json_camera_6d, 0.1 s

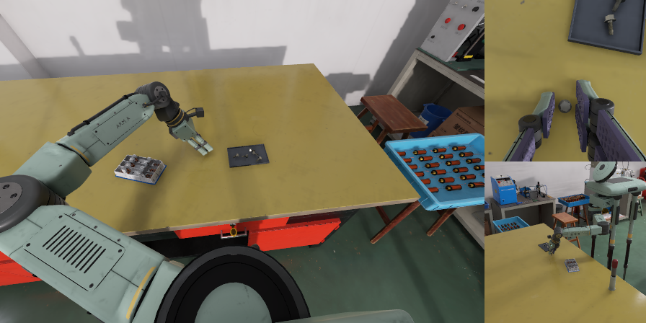R -140 -57 711, 43 50 75, 32 69 -65, 22. Base. Camera 552, 0 -63 -77
{"arm": {"position": [-0.140, -0.057, 0.711], "rotation": [0.843, -0.519, -0.142, 0.319, 0.694, -0.646], "gripper": 0.022}, "base": [0.000, 0.000, 0.000]}

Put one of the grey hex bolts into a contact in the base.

{"arm": {"position": [-0.137, -0.058, 0.712], "rotation": [0.876, -0.482, 0.009, 0.385, 0.688, -0.616], "gripper": 0.022}, "base": [0.000, 0.000, 0.000]}
